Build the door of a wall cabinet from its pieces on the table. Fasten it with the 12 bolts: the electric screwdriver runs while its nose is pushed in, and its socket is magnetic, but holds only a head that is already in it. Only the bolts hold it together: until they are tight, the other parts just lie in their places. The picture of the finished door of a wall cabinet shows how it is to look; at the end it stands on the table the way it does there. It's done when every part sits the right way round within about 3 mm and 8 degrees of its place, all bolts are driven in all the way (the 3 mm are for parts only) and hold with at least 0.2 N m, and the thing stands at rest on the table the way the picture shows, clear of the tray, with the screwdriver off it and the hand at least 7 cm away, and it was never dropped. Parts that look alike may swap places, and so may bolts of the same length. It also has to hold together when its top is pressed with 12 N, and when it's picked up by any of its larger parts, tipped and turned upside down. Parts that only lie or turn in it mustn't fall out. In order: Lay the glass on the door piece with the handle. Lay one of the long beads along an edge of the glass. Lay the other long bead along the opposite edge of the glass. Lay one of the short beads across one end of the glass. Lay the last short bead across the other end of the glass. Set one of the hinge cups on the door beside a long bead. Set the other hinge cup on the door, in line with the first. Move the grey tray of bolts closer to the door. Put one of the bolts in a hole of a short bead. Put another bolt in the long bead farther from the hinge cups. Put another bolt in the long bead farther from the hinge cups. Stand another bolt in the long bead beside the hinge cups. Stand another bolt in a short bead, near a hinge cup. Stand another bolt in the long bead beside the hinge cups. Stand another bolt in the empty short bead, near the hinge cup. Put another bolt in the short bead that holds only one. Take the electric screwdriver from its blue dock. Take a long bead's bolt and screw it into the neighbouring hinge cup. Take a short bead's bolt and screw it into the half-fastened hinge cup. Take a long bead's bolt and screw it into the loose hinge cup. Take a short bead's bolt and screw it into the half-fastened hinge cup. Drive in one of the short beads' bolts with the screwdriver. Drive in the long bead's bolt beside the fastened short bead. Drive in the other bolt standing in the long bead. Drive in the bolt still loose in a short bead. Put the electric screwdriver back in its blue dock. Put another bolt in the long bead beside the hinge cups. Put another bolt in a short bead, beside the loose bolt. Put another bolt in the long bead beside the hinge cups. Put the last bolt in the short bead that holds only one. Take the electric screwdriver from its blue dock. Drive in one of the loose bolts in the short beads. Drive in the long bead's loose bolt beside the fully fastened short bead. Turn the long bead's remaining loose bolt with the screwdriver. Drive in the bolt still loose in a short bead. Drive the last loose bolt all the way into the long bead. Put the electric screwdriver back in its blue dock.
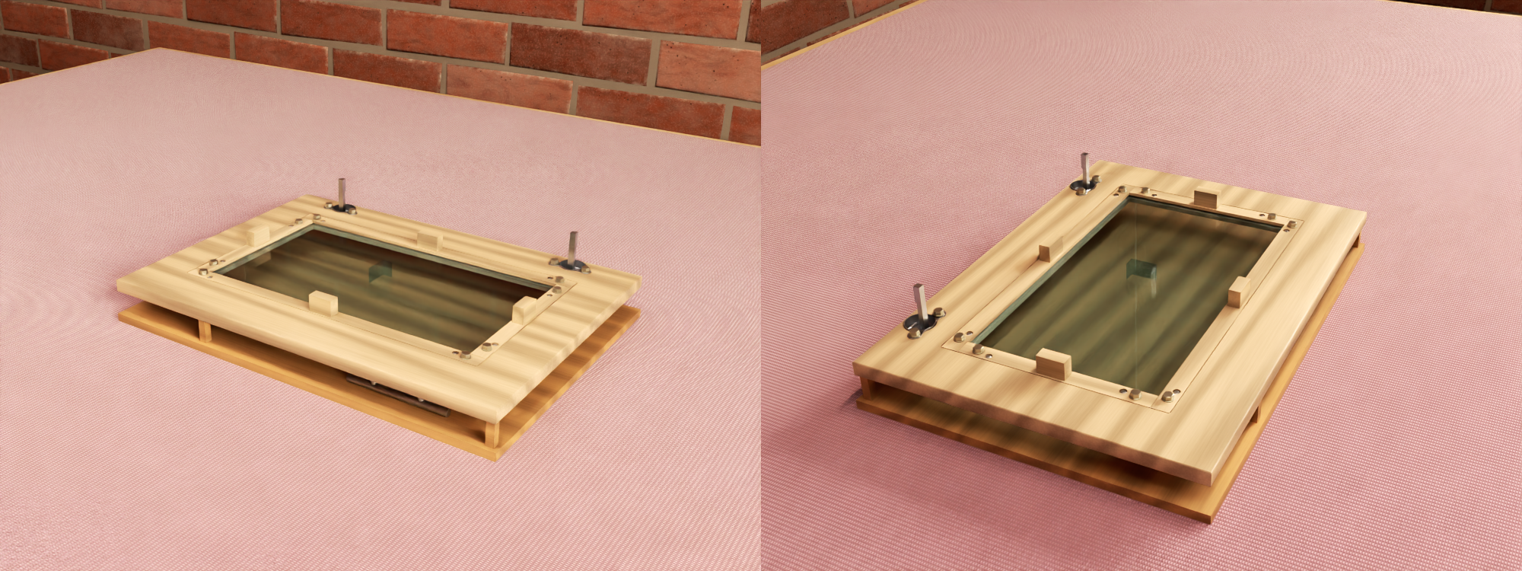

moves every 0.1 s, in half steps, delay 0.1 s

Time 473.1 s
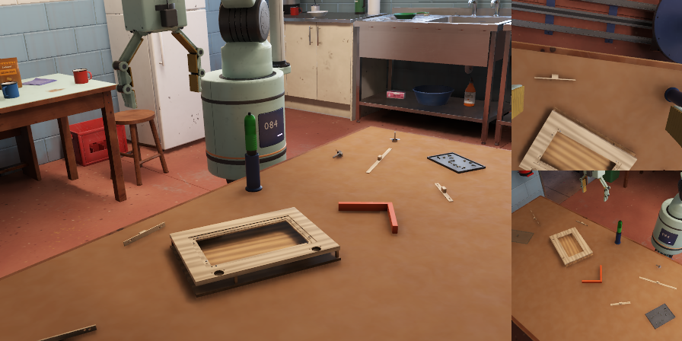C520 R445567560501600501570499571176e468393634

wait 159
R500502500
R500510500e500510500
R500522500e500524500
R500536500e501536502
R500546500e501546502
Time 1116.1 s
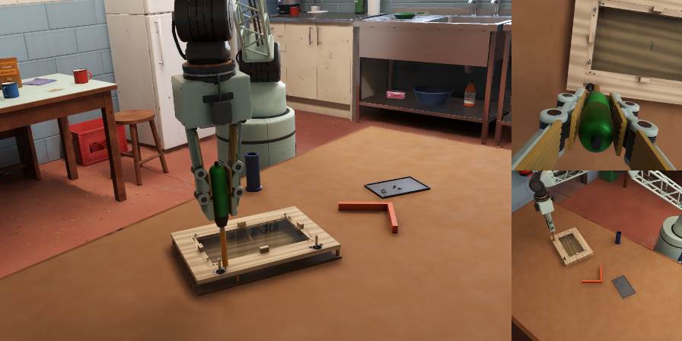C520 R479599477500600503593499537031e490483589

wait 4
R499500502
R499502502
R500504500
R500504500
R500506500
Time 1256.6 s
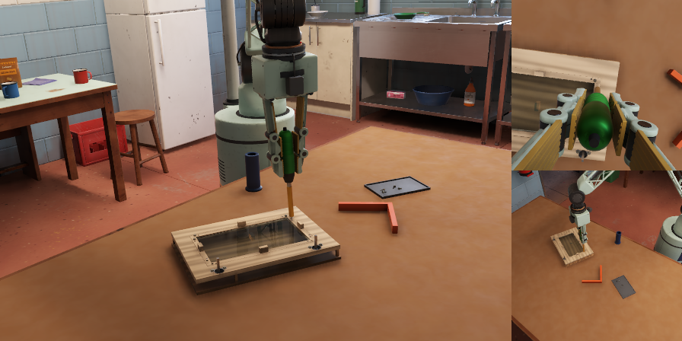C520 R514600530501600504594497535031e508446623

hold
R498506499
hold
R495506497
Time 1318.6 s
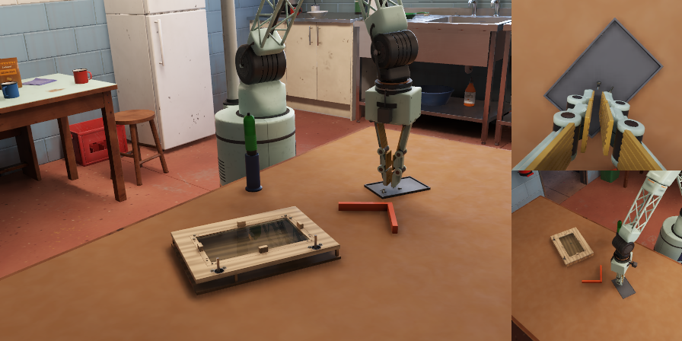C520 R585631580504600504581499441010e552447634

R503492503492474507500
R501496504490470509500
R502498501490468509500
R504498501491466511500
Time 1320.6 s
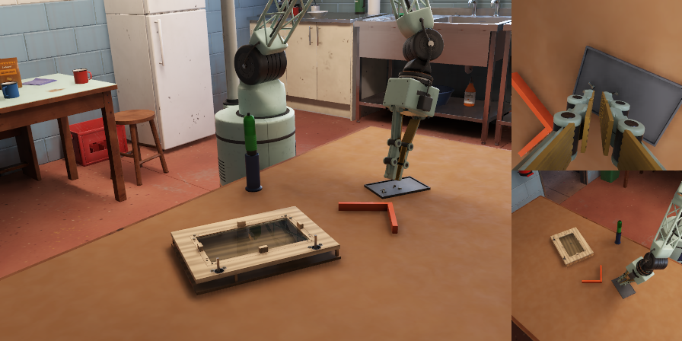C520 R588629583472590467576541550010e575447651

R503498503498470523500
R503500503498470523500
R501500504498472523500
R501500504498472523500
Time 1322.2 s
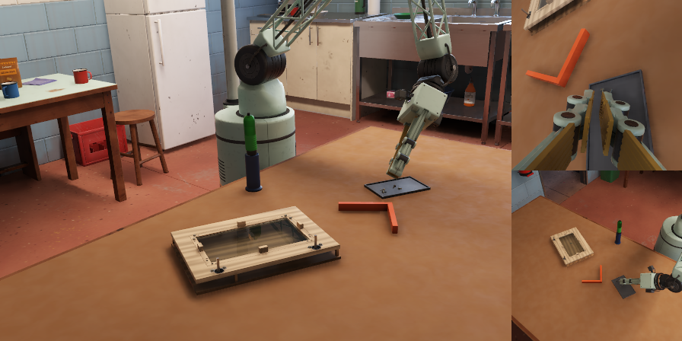C520 R590628587452565442481557580010e599461658

R501500504505480532500
R503500503505480532500
R501500504505482532500
R501500504505482532500
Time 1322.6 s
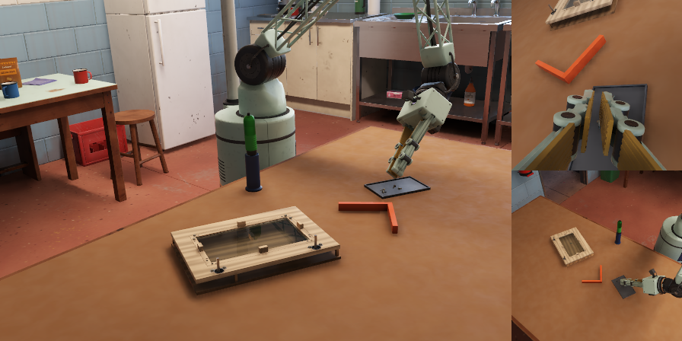C520 R591628587447556436454544577010e608468659

R503500503505482532500
R503500503505484532500
R505500503508484533500
R503500503508484533500
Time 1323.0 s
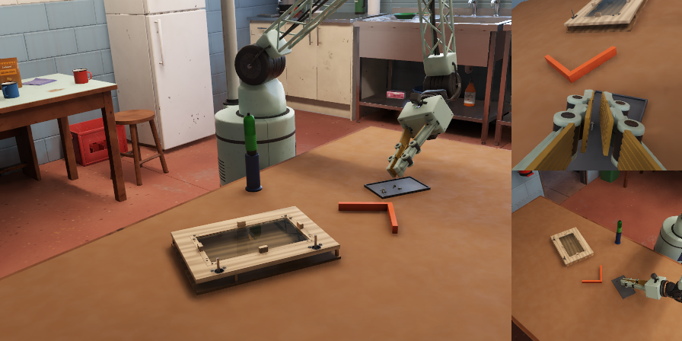C520 R591628588444548432438529573010e613473660

R502502501507486531500
R502502501505488532500
R503508503504490528500
R503518503504492520500
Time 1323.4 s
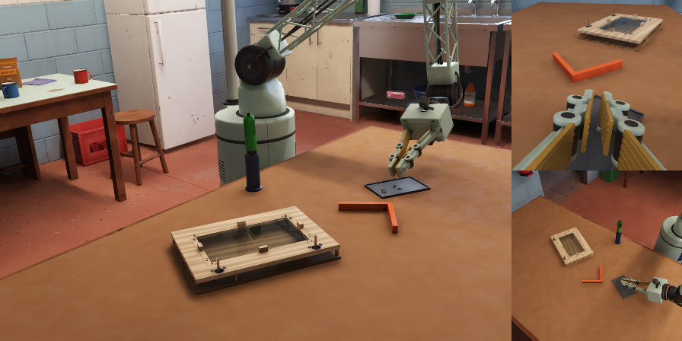C520 R591628589440537429425506566010e621482661

R501524502501494512500
R500522500
R500516500501500502500
hold
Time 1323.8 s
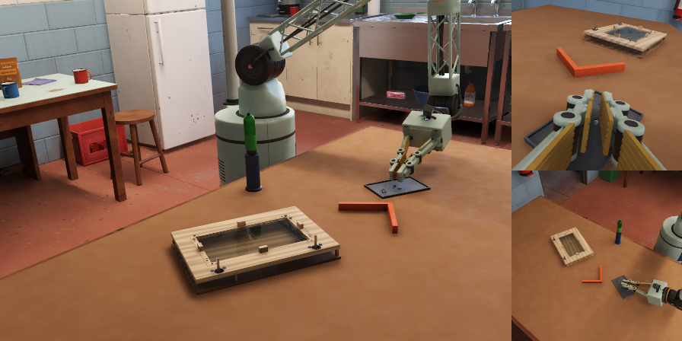C520 R592632589440533427422499563010e625487660

R500502500
hold
hold
hold
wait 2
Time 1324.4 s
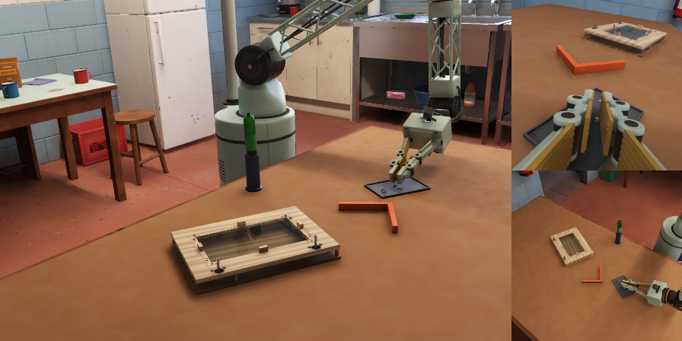C520 R592633589440533427423499563010e625488660

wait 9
R499502502
R499506504
R499510502
R499512502
R499510502
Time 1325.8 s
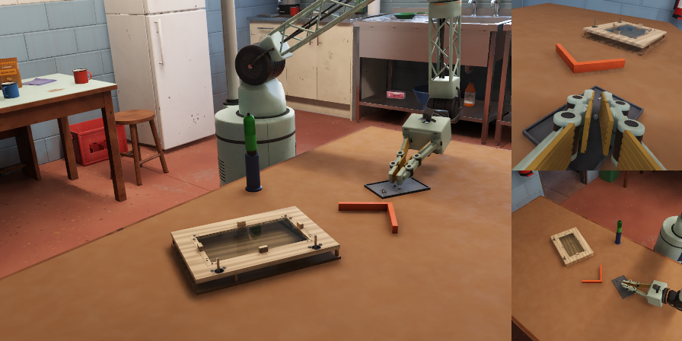C520 R592635590440533427423499563010e626489659

R501508502
R500508500
hold
R500502500
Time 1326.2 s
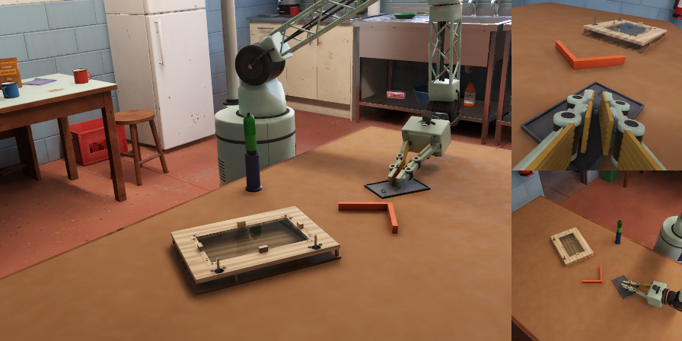C520 R592637590440533427423499563010e627491659

R500502500
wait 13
R500500500
hold
hold
hold
R500500500500500500495
R500500500500500500495
R500500500500500500495
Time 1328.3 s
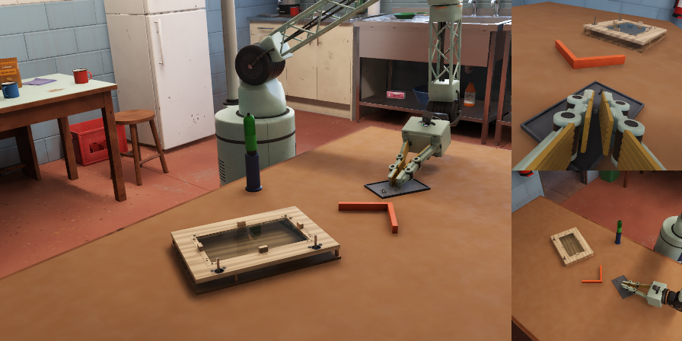C520 R592637590440533427423499563010e627491659

hold
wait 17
R499496498
R498488499
R494478495499500496500
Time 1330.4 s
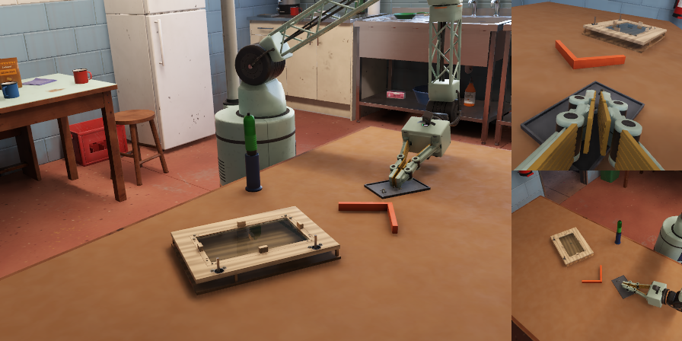C520 R591636590440533427423499563005e626490659

R486470487497502490500
R472468475497506484500
R460474462495510476500
R453482453493512471500
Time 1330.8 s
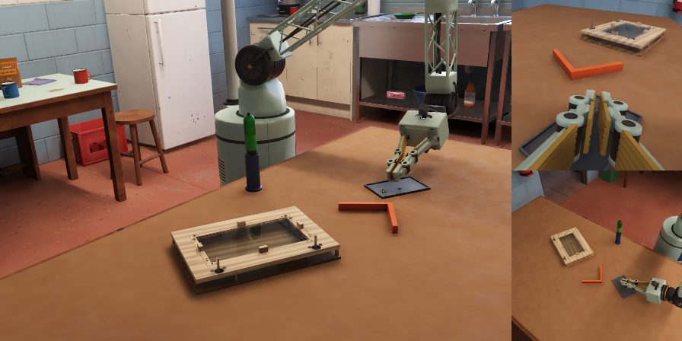C520 R587630586441537428425507565005e617480656

R451482452495514468500
R449480454495514468500
R448482451493514469500
R447486449493514469500
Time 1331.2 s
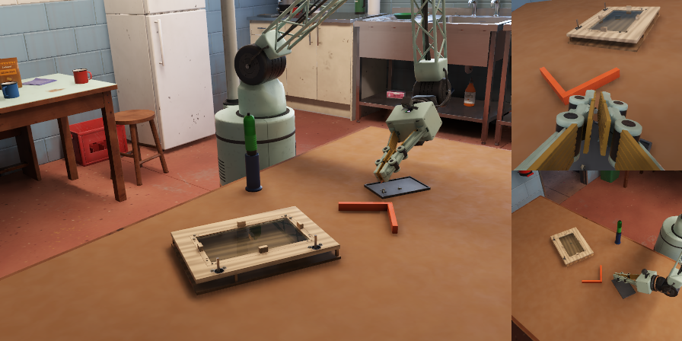C520 R576626576444547432436527572005e601469647

R448486451495516468500
R449486453495516468500
R447490453495516470500
R445492454495518470500
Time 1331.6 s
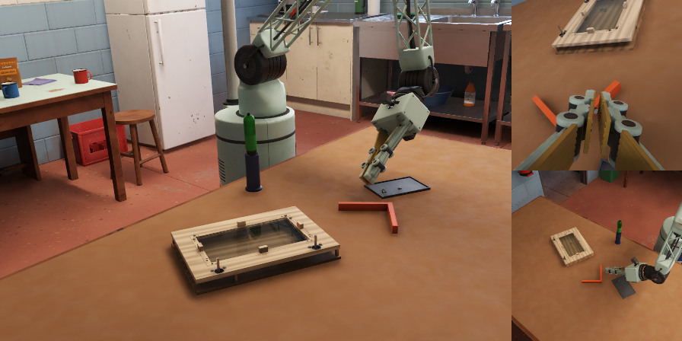C520 R565623565448557437454543577005e584460640

R444490452495518470500
R446488449495520470500
R447488449496520472500
R449490448496520472500
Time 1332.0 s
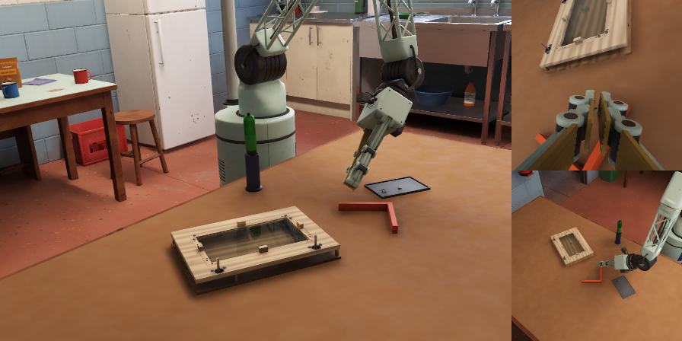C520 R555622555452565441473553581005e571455636

R449490453498520471500
R449490454498520471500
R452490456497522474500
R449492454497524474500
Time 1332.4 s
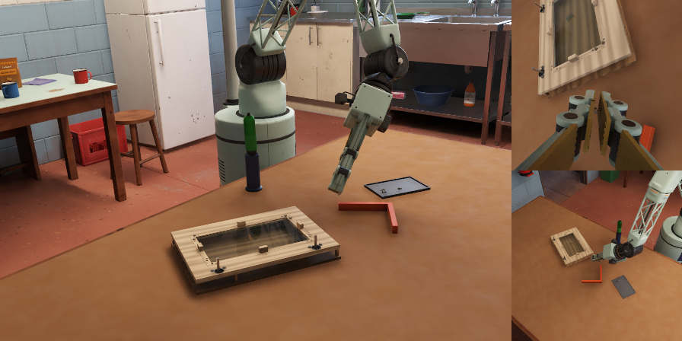C520 R544620545457573447498557582005e555450632

R447492453498524473500
R444490452498524473500
R447492453499524475500
R447494455500524477500
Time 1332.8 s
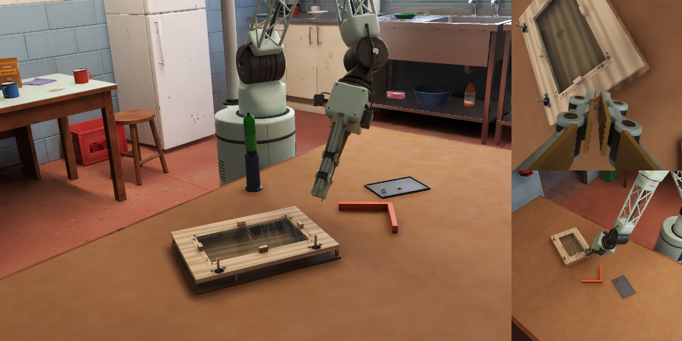C520 R531618533463582455528556578005e538447628

R449496453500524477500
R447498449500526477500
R446496451500526479500
R449496453500526479500
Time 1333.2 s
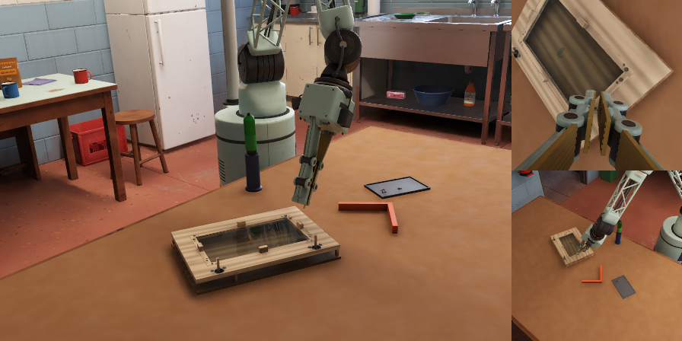C520 R519617523470588463552548571005e526448623

R451496454500528479500
R451498454502528479500
R447496453503528480500
R444496452503528480500
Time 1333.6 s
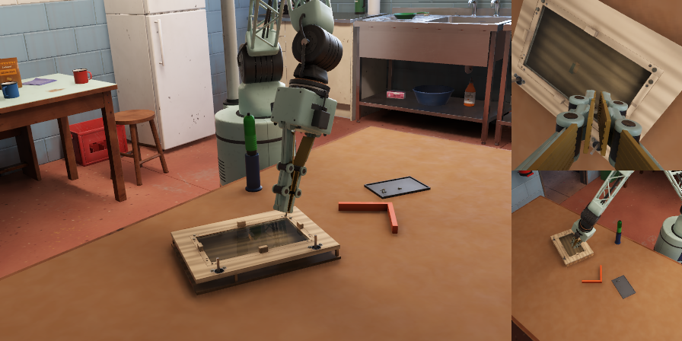C520 R510617514476592469570539560005e518451619

R447498449503528480500
R447498449503528482500
R447500453504530484500
R447500453504530484500
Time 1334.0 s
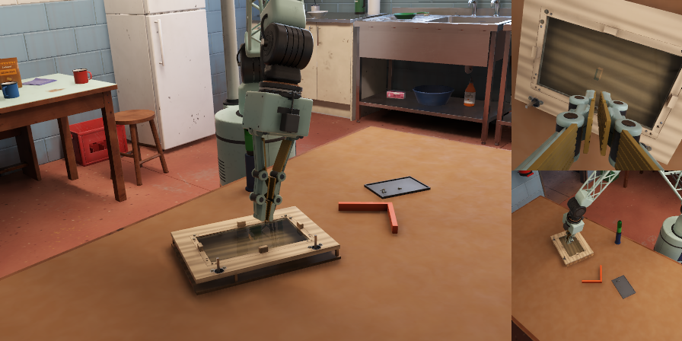C520 R499616504483596477586525545005e508456612

R449500453504530484500
R449502453504530486500
R447504453506530486500
R448506451506530486500
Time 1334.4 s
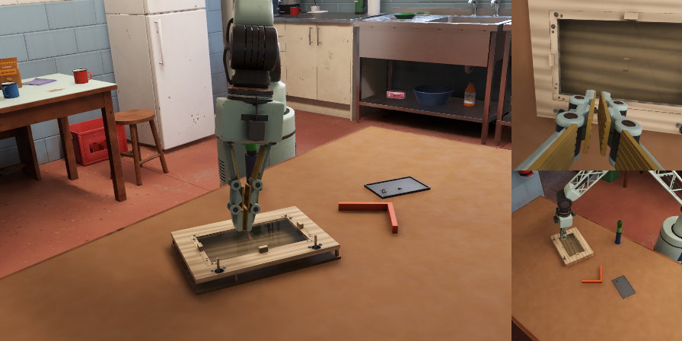C520 R487616494490598485596513524005e499464603

R446506449507532488500
R451506452507530490500
R457510459505524490500
R468516470502518493500
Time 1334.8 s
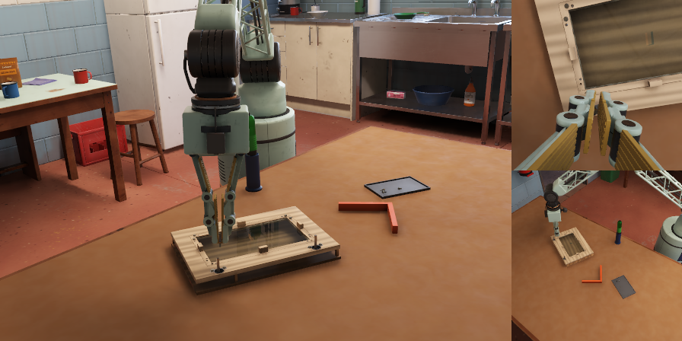C520 R475617482498600495600502499005e487481591

R482518482501510498500
R494514493
R498508499
hold
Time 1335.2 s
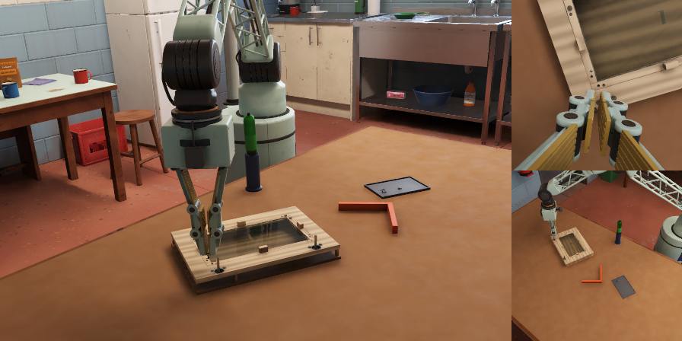C520 R471620479501600497600499493005e485485588

R500500500498500501500
hold
hold
hold
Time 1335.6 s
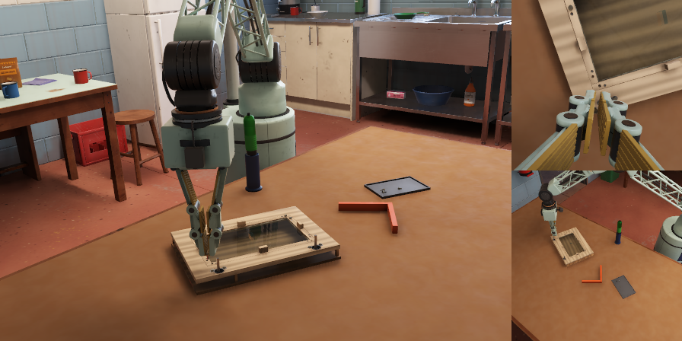C520 R471620479500600496600499493005e485484589

hold
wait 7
R502502506
R503504516
R503508526
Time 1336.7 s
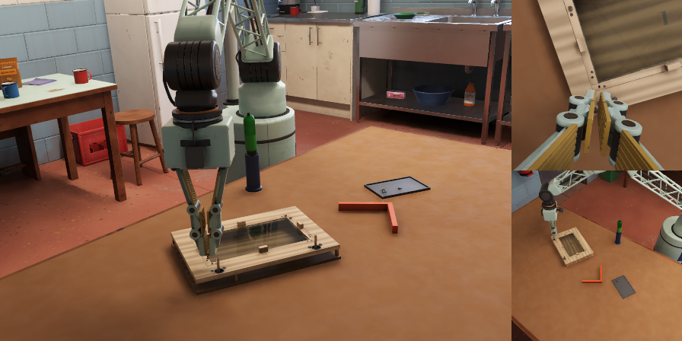C520 R472620479500600496600499493005e485484589

R505510532
R506514527
R504520515
R501522504
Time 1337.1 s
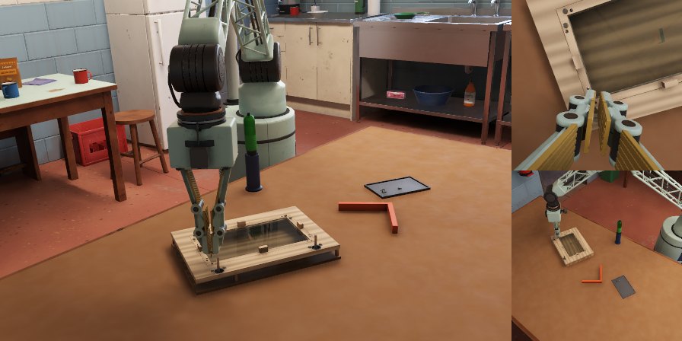C520 R473623485500600495600499493005e486480592

R500518500
R500510500
R500508500
R500508500
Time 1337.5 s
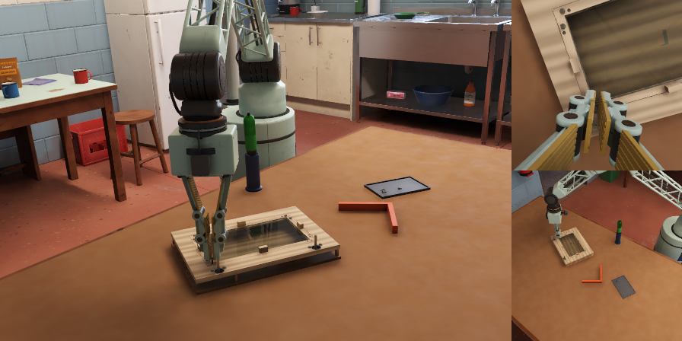C520 R473626485500600496600499493005e485482591

R500506500
hold
R500500500
hold
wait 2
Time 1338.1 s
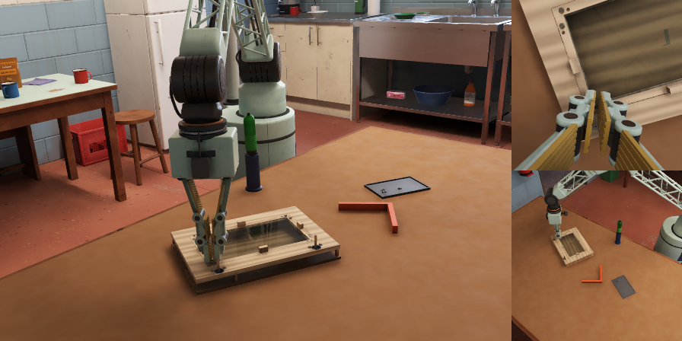C520 R473627485500600496600499493005e485482590

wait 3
R500502500
R498502501500502500505
hold
R499500498
R499500498
hold
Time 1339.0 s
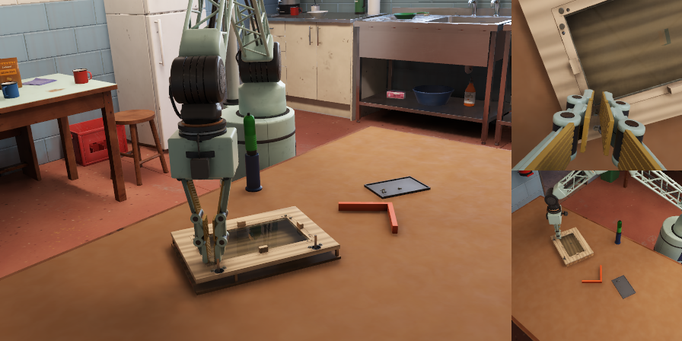C520 R472627485500600496600499492011e485482590

hold
R500498500
R500494500
R502488499
R502476499
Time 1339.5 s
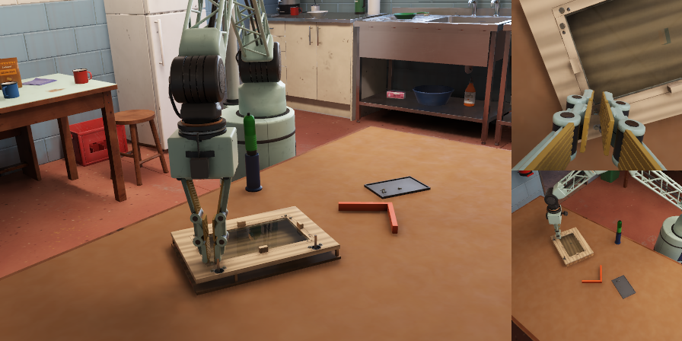C520 R472627485500600496600499492011e485482590

R501468496
R498468480
R499474467
R498482465
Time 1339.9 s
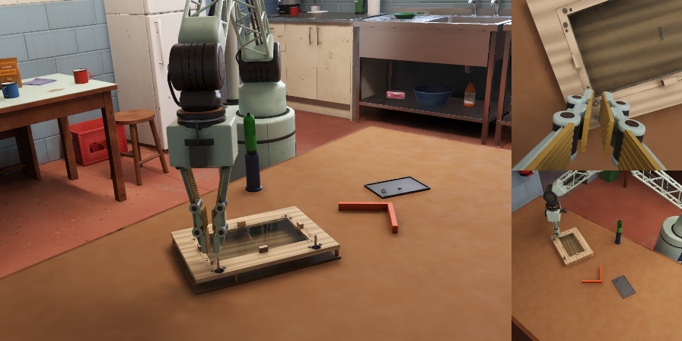C520 R472620482500600495600499492011e486482591

R498490473
R498498486
hold
hold
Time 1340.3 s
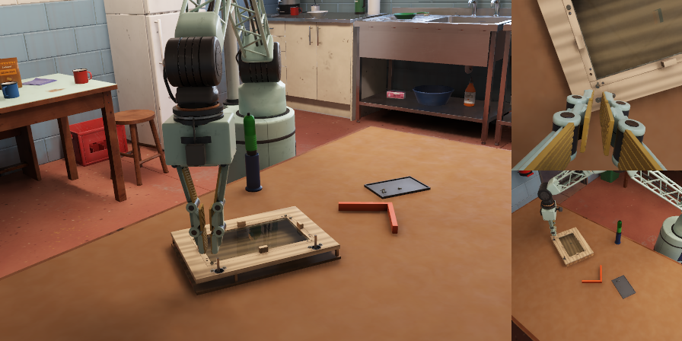C520 R472618478500600496600499492011e485485589

R500500500
hold
hold
hold
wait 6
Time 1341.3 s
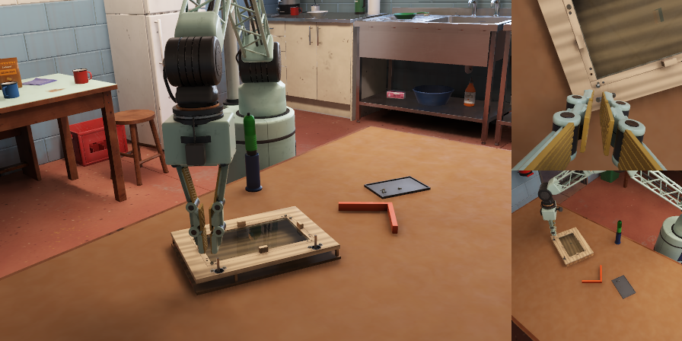C520 R472618478500600496600499492011e485484589

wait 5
R502498501
R505492503501500498500
R519488515503502495500
R535486534506508492500
R552488549511512486500
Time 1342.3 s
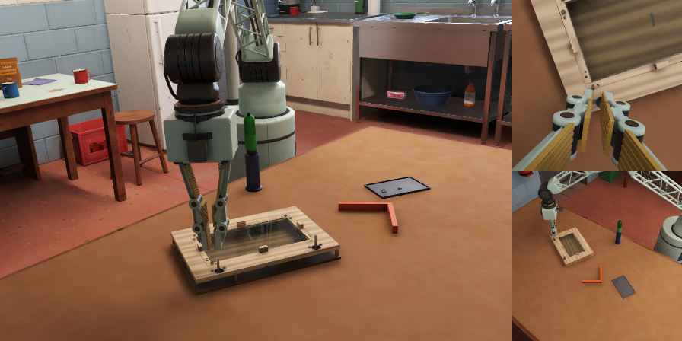C520 R475616480503600497600497491011e486483590

R562492557514514483500
R569496559515514481500
R573494564517514480500
R571496565517516480500
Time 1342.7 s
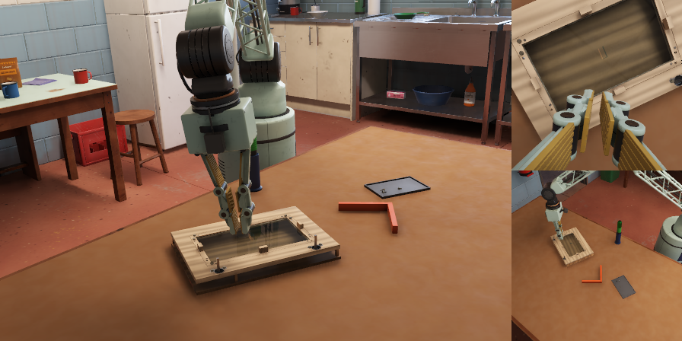C520 R488615492513599504597488480011e488477594

R572502562519516480500
R572500562520514482500
R570500561520514482500
R571496565522514481500
